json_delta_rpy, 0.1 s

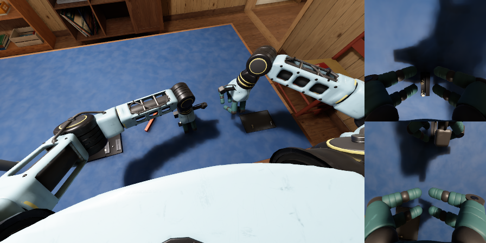R 382 -265 866, -3 21 -98, 99 10 0, 10, tips 19 -13 109, 19 13 109, -19 13 109, -19 -13 109. L 392 -105 764, 1 -12 -99, -100 -5 0, 26, tips 19 21 109, 19 -21 109, -19 -21 109, -19 21 109. Base. Camera 114 -16 1367, 43 -10 -90, -22 -97 0

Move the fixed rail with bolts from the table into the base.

{"right": {"grip": 0.08}}
